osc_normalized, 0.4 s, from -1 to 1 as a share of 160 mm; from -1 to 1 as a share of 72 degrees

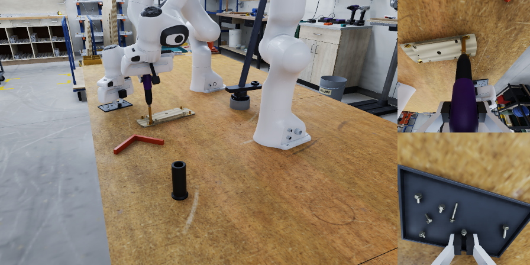R 567 -227 15, 0 0 -100, -82 -57 0, 6. L 468 54 207, 4 -42 -90, 100 8 0, 34. Camera 692 1173 509, -33 -84 -44, -93 37 0

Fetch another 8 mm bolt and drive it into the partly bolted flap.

[0.000, 0.000, 0.000, 0.000, 0.000, 0.000, 0.99, -0.005, 0.010, 0.000, 0.000, 0.000, 0.000, 1.00]
